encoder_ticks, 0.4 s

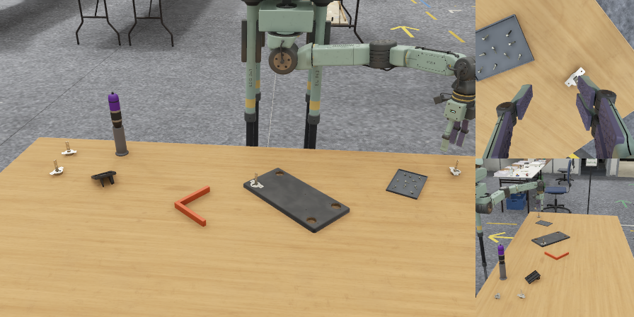R joints -84 96 84 57 -92 -98 -17, 600 541 126, 0 -1 -100, -69 72 0, 60. Torso joints 620. Base. Camera 1912 11 788, -86 -10 -50, -11 99 -1
1091,3141,3007,2697,998,927,1853,60,620,0,0,2048

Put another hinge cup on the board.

1152,3142,3008,2510,1029,928,1981,60,620,0,0,2048
